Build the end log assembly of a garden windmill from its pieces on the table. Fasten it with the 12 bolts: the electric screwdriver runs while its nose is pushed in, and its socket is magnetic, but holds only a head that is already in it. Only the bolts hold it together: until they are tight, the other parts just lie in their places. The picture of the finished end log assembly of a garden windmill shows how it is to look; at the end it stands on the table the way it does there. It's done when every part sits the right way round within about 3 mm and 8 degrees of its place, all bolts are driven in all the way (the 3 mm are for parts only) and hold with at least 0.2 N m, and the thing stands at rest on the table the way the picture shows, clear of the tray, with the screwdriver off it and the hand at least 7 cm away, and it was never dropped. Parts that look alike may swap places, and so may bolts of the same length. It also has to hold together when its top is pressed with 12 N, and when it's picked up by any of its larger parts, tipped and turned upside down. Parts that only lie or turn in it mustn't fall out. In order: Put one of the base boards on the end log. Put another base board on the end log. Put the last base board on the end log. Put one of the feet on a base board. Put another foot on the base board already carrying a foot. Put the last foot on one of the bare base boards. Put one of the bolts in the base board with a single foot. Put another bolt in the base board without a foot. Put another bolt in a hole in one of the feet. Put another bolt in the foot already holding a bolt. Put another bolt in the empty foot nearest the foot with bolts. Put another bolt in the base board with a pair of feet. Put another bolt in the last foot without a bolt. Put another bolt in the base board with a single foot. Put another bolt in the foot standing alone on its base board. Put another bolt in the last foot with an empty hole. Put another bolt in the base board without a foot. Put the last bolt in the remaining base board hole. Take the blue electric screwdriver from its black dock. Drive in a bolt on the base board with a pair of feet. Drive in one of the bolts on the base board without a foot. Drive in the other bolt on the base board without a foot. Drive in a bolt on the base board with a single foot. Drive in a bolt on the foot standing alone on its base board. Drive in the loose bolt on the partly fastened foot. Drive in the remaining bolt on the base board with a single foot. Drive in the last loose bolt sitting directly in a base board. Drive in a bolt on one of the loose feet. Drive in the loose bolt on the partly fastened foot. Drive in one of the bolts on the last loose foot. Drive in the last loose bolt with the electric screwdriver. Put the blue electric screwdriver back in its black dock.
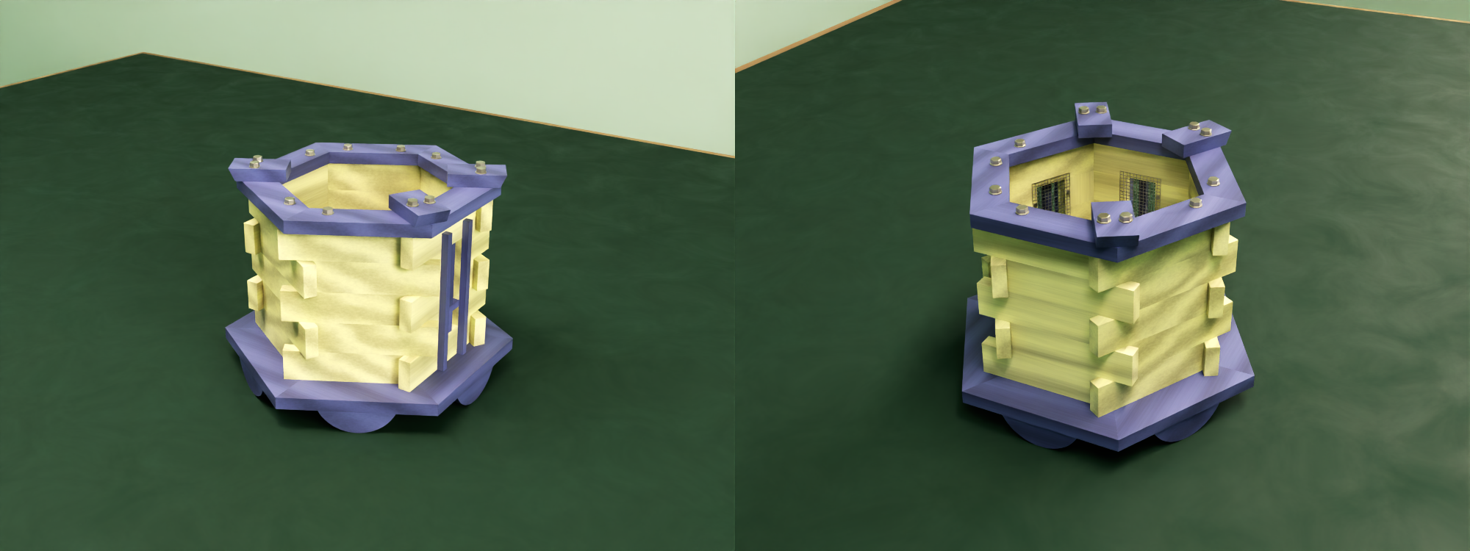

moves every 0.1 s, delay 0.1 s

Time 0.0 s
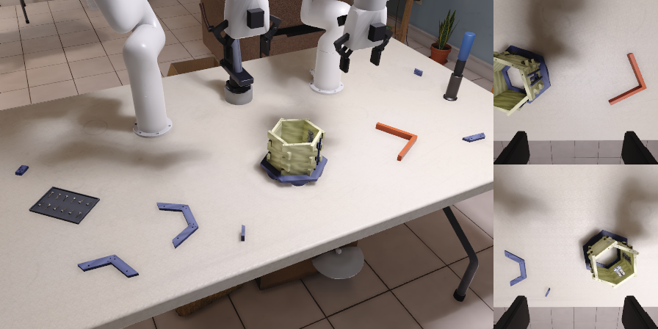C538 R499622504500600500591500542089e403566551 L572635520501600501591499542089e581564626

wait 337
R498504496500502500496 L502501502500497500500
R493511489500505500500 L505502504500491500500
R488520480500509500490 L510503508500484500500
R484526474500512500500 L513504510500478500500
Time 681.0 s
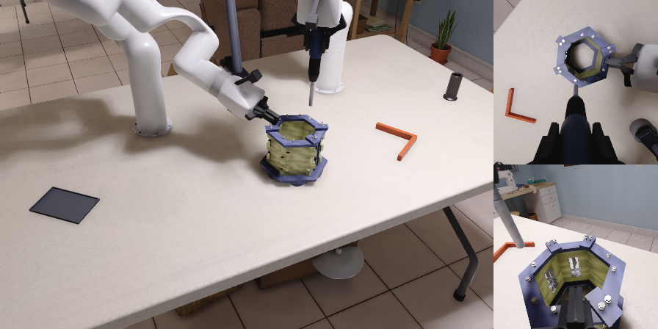C538 R517668508583536458452511413000e395574527 L542617514500600501405500531034e568564617

hold
hold
hold
hold
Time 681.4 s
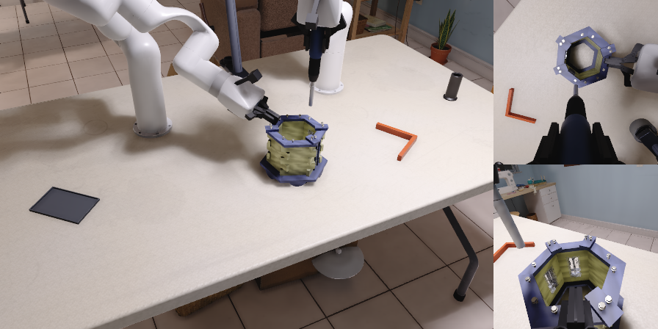C538 R517668508583536458452511413000e395574527 L542617514500600501405500531034e568564617

hold
hold
hold
hold
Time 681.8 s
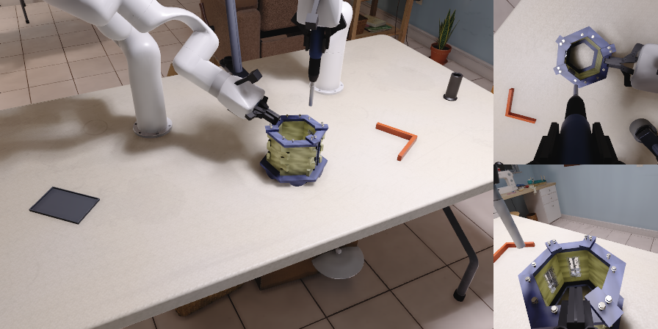C538 R517668508583536458452511413000e395574527 L542617514500600501405500531034e568564617

hold
hold
hold
hold
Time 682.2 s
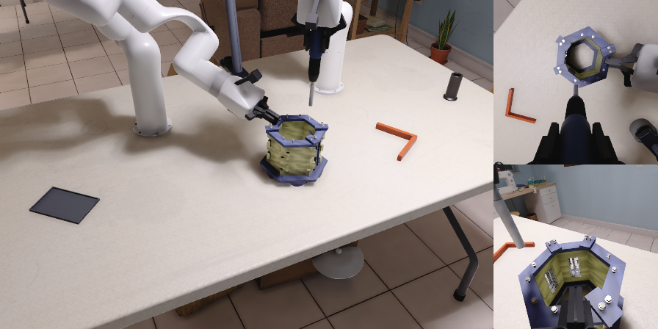C538 R517668508583536458452511413000e395574527 L542617514500600501405500531034e568564617

hold
hold
hold
hold
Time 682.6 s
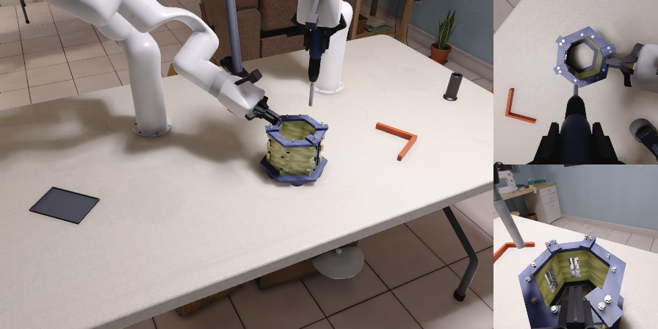C538 R517668508583536458452511413000e395574527 L542617514500600501405500531034e568564617

hold
hold
hold
hold
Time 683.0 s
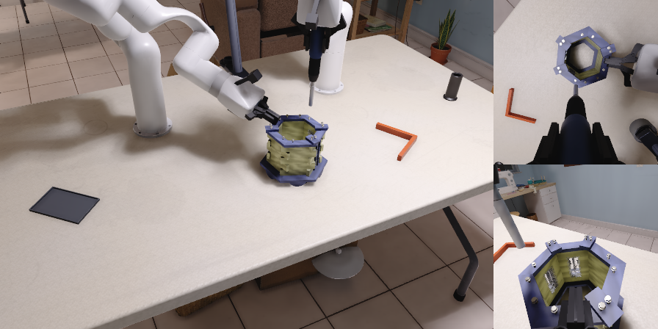C538 R517668508583536458452511413000e395574527 L542617514500600501405500531034e568564617

hold
hold
hold
hold
